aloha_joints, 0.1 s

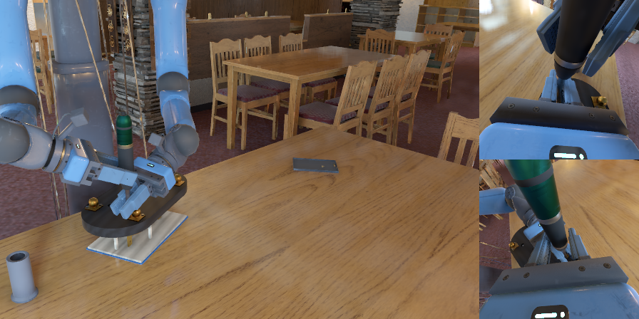R joints 13 14 87 65 -102 104, 528 -116 213, 7 89 -45, 98 -14 -11, 37. L joints -24 8 80 59 -47 114, 529 -131 136, 36 -84 -39, -90 -42 7, 14. Torso joints 724. Base. Camera 1291 -403 573, -74 55 -38, 58 81 3
[-0.412, 0.138, 1.389, 1.031, -0.814, 1.998, 0.15, 0.229, 0.251, 1.518, 1.142, -1.788, 1.810, 0.39, 0.724, 0.000, 0.000, 0.000]

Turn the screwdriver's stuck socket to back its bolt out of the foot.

[-0.435, 0.119, 1.414, 0.977, -0.741, 2.070, 0.00, 0.227, 0.253, 1.518, 1.136, -1.788, 1.811, 0.39, 0.724, 0.000, 0.000, 0.000]
